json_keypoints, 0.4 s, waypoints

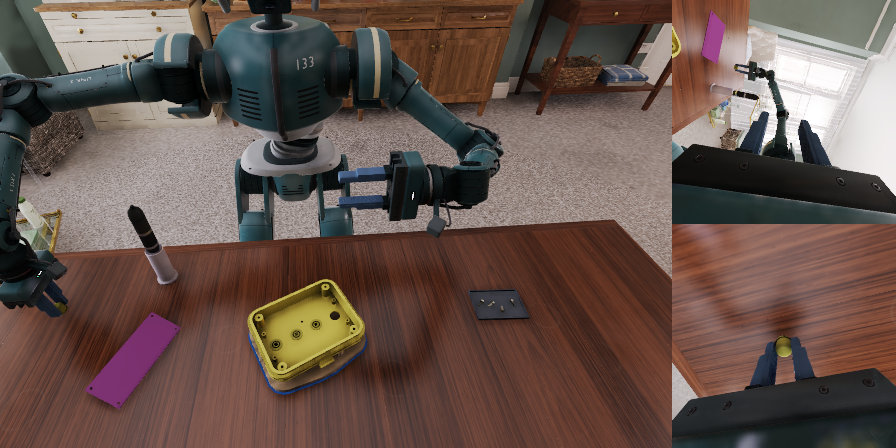R 403 -507 802, 0 3 -100, 100 0 0, 21. L 429 118 1098, -1 -100 -1, -1 -1 100, 42. Base. Camera 897 65 1462, -73 6 -68, 8 100 0
{"right": {"points": [402.5, -510.0, 922.0, 382.5, -506.8, 802.0, 423.2, -506.8, 802.1]}, "left": {"points": [429.9, 237.6, 1099.5, 428.7, 117.4, 1129.2, 429.5, 117.9, 1067.6]}, "base": [0.0, 0.0, 0.000]}

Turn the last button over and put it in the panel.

{"right": {"points": [408.2, -454.6, 983.1, 391.4, -416.4, 869.2, 426.1, -416.4, 869.4]}, "left": {"points": [430.4, 160.2, 1099.0, 420.3, 40.0, 1127.3, 439.2, 40.4, 1068.7]}}
